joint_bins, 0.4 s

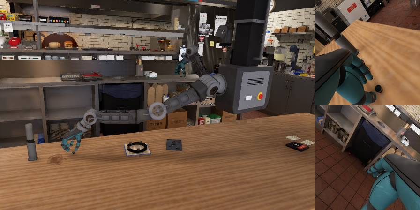R joints 63 -22 -16 84 -13 -115 19, 597 14 373, 0 0 -100, 100 -1 0, 96, tips 15 -12 123, 21 106 124, 4 106 125, -13 107 122. L joints 22 57 39 33 19 -51 3, 331 946 37, 2 4 -100, -41 -91 -4, 25, tips 15 -27 124, 24 -67 125, 6 -67 125, -10 -40 66. Torso joints 280. Base. Camera -889 1178 623, 81 -52 -27, -53 -85 3

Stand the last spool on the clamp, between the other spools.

128 128 128 128 128 128 128 255 128 128 128 128 128 128 128 128 128 128 128 128 130 126 126 129 126 129 131 68 128 128 128 128 128 128 128 128 128 128 128 128 128 128 128 128
